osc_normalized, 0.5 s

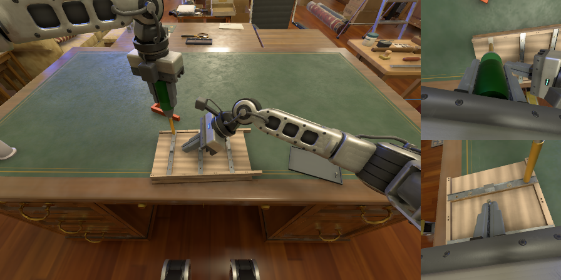R 436 68 52, -3 76 -65, 100 4 0, 2. L 499 120 178, 0 0 -100, -31 -95 0, 37. Base. Head 0 50. Camera 117 0 465, 64 0 -77, 0 -100 0

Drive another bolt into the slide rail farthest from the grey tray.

[0.000, 0.000, 0.000, 0.000, 0.000, 0.000, 1.00, 0.003, 0.002, -0.005, 0.000, 0.000, 0.000, 1.00, 0.000, 0.000, 0.000, 0.000, 0.000]
